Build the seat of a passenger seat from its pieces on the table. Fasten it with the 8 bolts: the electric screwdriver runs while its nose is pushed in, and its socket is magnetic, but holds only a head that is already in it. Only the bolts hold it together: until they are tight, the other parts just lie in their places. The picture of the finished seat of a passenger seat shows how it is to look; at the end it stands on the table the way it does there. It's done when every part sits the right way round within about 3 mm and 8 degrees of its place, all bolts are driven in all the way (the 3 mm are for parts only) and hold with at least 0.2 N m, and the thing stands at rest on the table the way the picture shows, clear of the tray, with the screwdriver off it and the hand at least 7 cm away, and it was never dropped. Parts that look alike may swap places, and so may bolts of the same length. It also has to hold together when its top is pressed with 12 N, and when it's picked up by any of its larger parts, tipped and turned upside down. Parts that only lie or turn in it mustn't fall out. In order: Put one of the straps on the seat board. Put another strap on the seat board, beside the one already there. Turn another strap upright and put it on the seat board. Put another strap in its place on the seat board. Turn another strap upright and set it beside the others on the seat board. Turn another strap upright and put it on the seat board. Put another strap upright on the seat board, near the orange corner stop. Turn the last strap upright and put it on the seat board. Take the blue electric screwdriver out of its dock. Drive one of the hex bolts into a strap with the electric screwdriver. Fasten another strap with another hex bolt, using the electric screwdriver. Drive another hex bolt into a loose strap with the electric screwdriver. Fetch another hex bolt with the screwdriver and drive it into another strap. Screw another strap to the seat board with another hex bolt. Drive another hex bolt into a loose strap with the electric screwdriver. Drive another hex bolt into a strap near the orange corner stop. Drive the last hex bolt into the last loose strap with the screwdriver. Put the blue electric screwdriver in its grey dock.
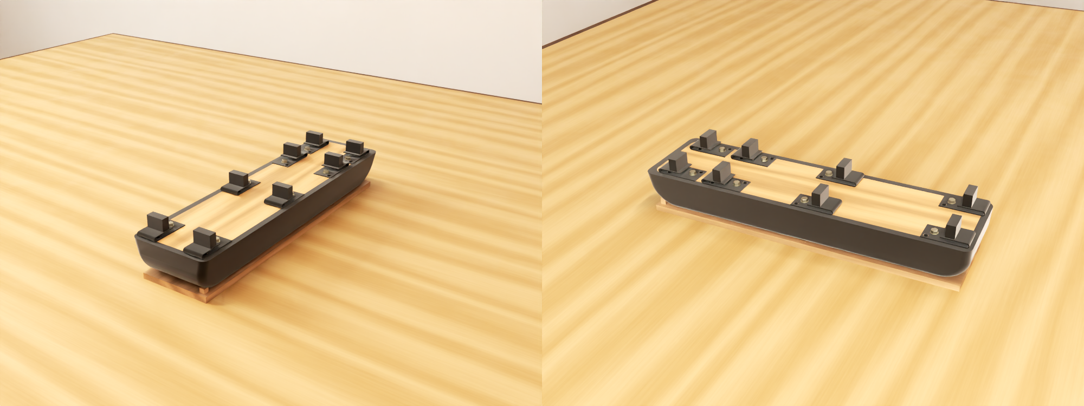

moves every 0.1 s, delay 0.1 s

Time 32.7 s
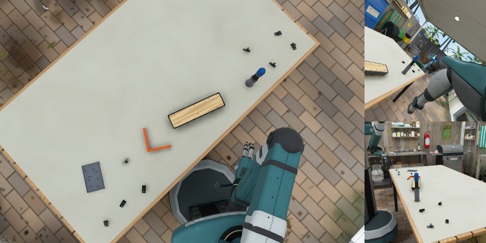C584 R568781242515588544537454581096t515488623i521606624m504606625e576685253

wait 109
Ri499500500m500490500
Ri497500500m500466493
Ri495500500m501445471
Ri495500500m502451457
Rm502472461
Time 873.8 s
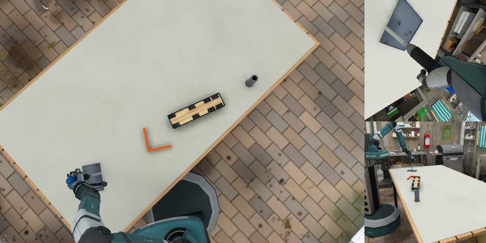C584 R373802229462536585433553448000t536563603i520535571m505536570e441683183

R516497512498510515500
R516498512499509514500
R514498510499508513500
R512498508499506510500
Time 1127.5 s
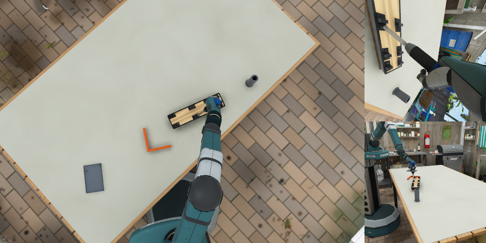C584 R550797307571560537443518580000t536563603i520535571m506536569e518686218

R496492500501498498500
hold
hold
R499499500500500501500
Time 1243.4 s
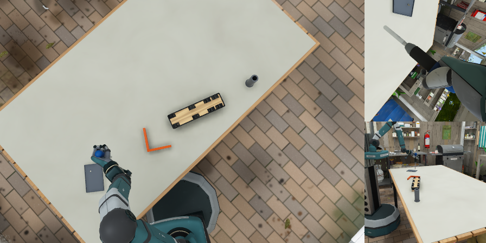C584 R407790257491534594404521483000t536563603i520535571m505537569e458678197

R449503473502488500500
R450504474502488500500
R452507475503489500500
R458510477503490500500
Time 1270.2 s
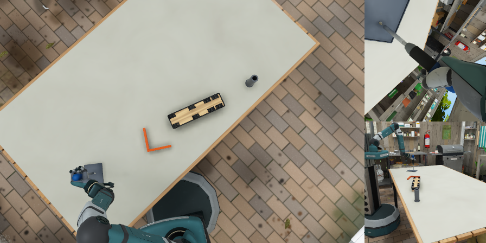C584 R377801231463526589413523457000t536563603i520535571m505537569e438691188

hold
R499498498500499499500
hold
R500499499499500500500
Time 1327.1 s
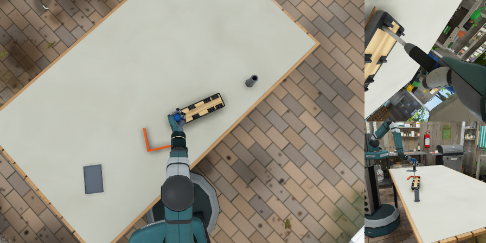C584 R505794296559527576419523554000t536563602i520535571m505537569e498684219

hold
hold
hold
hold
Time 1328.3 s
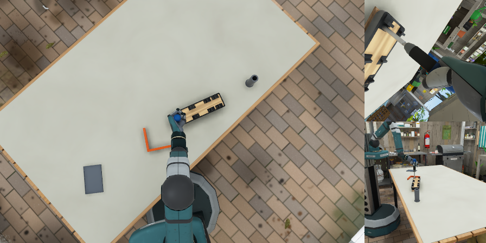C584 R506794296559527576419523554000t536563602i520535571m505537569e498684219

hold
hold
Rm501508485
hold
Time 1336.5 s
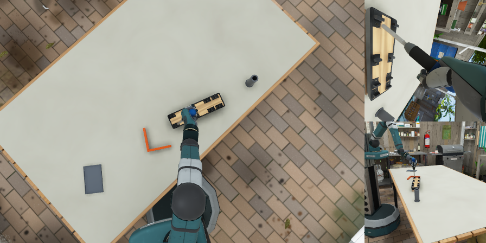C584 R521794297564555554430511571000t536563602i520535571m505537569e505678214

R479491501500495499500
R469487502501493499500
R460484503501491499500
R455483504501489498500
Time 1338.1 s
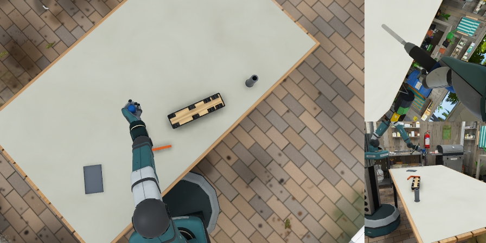C584 R450773304531540586405515527000t536563602i520535571m506537569e480673204

R447495502502490498500
R447496501503490499500i501510487
R449498501503491499500
R451500502502492499500
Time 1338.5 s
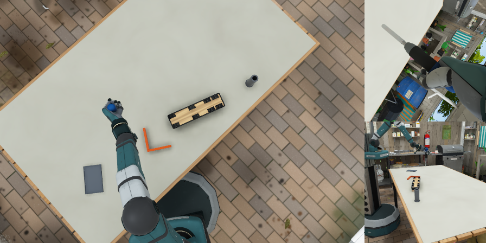C584 R428771306520535592403518514000t536563602i520535571m506537569e472677205

R452502503502492499500
R451503503503492499500
R452503502503492499500
R453503502503493499500
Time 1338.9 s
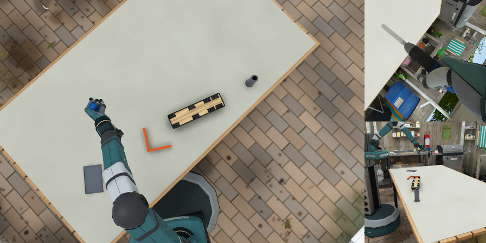C584 R408772308510530595402519504000t536563602i519535571m506537569e464683208

R456503502502494499500
R461503503502494500500
R470503502502496500500
R480502500501497500500
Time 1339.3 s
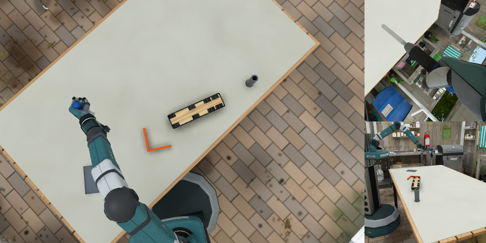C584 R390773310502526597402521496000t536563602i519535571m506537569e456691210

R490500499
hold
hold
hold
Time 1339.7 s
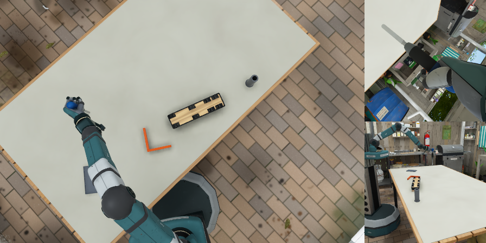C584 R384774311499524597402521494000t536563602i519535571m506537569e454694210

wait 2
B500500498
R503499502 B500500492
R510499507499502499500 B500500483
R519499512499503499500m500508485 B500500473
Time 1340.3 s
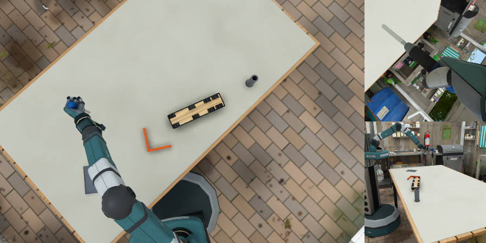C584 R386774312500524597402521495000t536563602i519535571m506537569e455694211

R524499514499504500500 B500500463
R526499514499504500500 B500500454
R527499513500504500500 B500500447
R525499511500504500500 B500500440
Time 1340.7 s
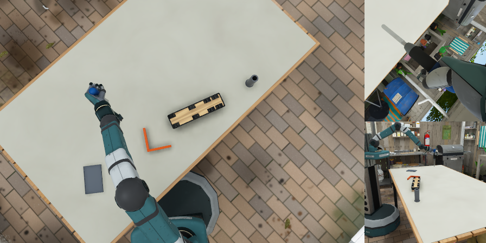C584 R414774328516525596403522511000t536563602i519535571m505537569e466694217

R524499509499504500500i502510487 B500500433
R522499506499504500500 B500500427
R520499504 B500500424
R516499502500502500500 B500500421
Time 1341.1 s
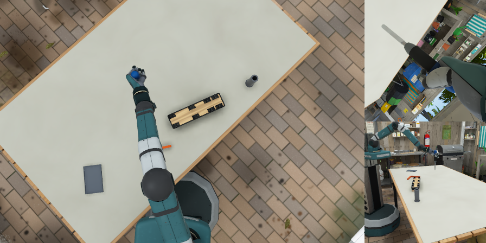C584 R464774344540524589409522535000t536563602i520535571m505537569e486693224

R512499501500502500500 B500500419
R509499500 B500500418
R506499499499501501500 B500500419
R502499499 B500500420
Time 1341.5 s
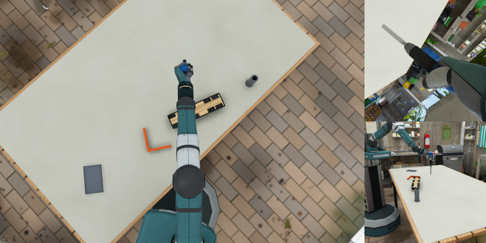C584 R520774347562524575421522558000t536563602i520535571m505537569e509693225

R497499500 B500500423
R493499501500499500500 B500500427
R489499502500498500500m501508485 B500500432
R486499503 B500500438
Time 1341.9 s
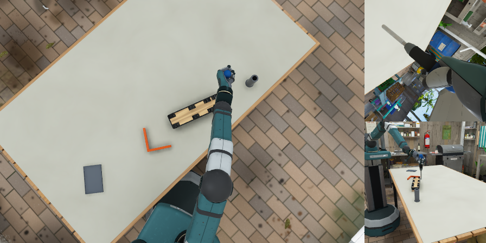C584 R567774337577524559437522574000t536563602i520535571m505537568e528693221

R483499505500498501500 B500500446
R480499507500497501500 B500500453
R477499509499496500500 B500500462
R476499510499496500500 B500500471
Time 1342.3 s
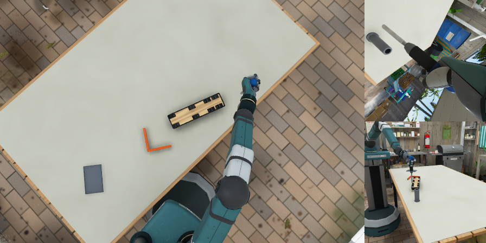C584 R593774327584524548447522582000t536563602i520535571m506537568e539693217

R474499512500496501500 B500500480
R472499513500496501500 B500500490
R472499513500495501500 B506500497
R474499511500496501500 B518500501
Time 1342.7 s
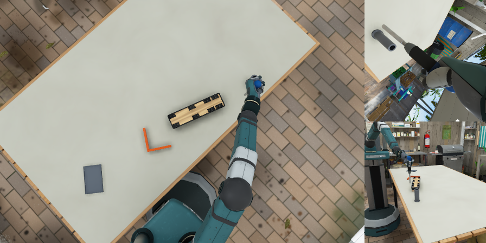C584 R594774326584524548447522582000t536563602i520535571m506537568e540694216

R484500509500497501500 B531500501
R493502506 B536500500
B529500500
B514500500
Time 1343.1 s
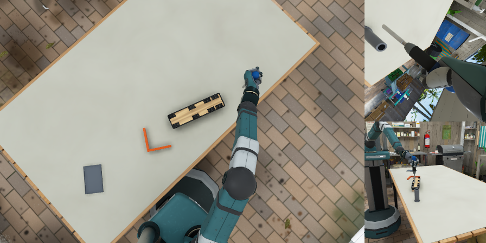C584 R595774338582524551444522580000t536563602i520535571m506537568e546694225

hold
hold
hold
hold
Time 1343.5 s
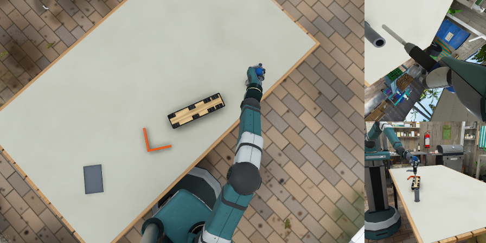C584 R596774340582524552444521580000t536563602i520535571m506537568e548694228

hold
hold
hold
R499499500
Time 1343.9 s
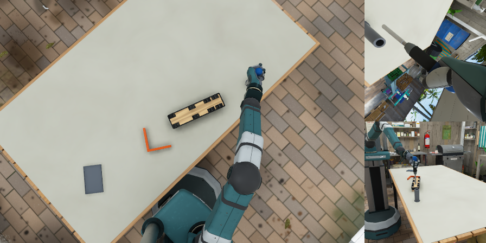C584 R597774340582524552444521580000t536563602i520535571m506537568e548694228

hold
R500499499
Rm500508485
hold
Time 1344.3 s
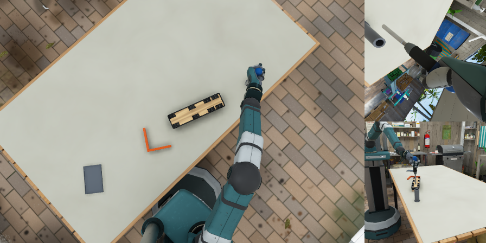C584 R597774340582524552444521580000t536563602i520535571m506537568e548694228

hold
R499498500
R498496501
R498493502
R497492502499499500500i501510487
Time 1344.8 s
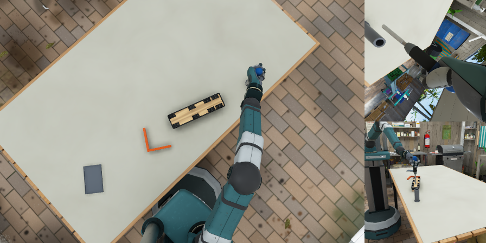C584 R597773340582524552444521580000t536563602i520535571m505537568e548694228

R497493502
hold
hold
hold
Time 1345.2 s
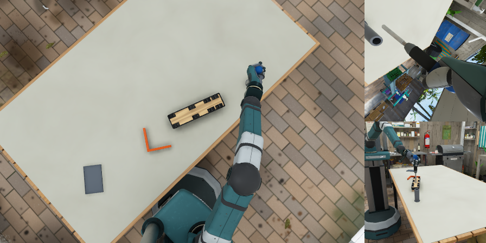C584 R596771341582524552443522579000t536563602i519535571m505537568e547693227

hold
hold
hold
hold
hold
Rm501509486
hold
hold
hold
hold
hold
hold
Ri502510487
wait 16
Rm500509486
hold
hold
hold
hold
hold
hold
R500499500
R503500502
R507501504500501501500i501510487
R515502509500502501500
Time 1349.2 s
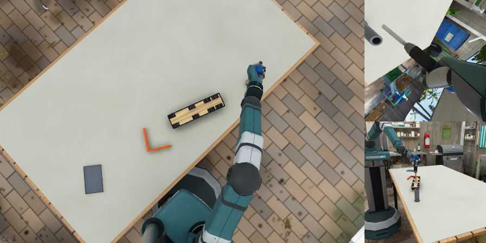C584 R596771341582524552443522579000t536563602i520535571m505537568e548693227

R522504514500502501500
R525506515499503501500
R523508513
R515512509500501500500
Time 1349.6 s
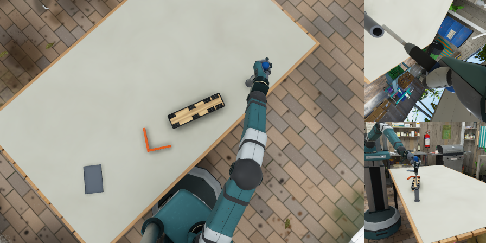C584 R605773346584525549446522581000t536563602i519535571m505537568e551700230

R509516505500501500500
R504521502
R500524500
R498527499
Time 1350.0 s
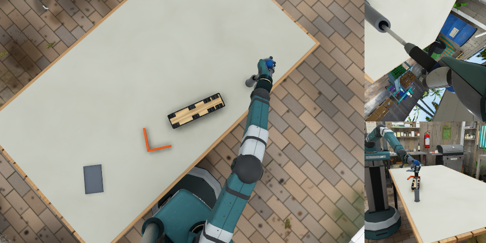C584 R611780349584525547447522582000t536563602i519535571m505537568e554709233

R498528499
R499527500
R499524500
R499520500i502510487
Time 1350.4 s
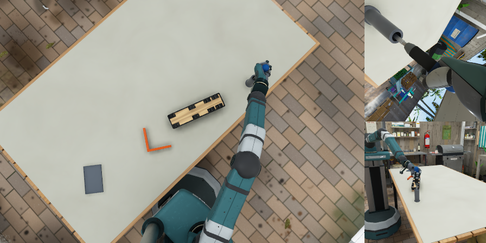C584 R610793349584525547447522582000t536563602i519535571m505537568e555717236

R499516500
R499513499500500501500
R499510499
R498506500
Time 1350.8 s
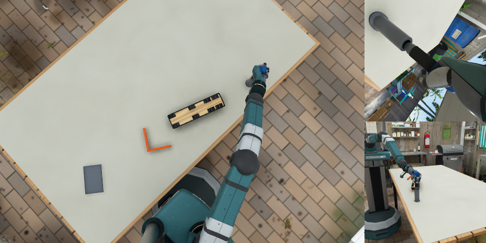C584 R611800349585525547447522582000t536563602i520535571m505537568e556723237

R498503500m501509486
hold
hold
hold
